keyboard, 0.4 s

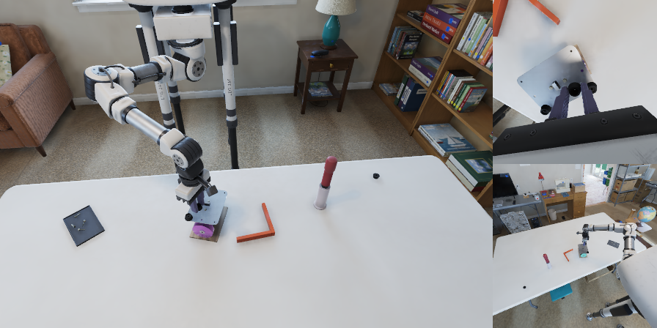R -162 718 571, 0 100 1, -47 1 -88, 24. Base. Camera 851, -1 69 73, 100 1 0

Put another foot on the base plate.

> d44 f13 s30 q3 x24
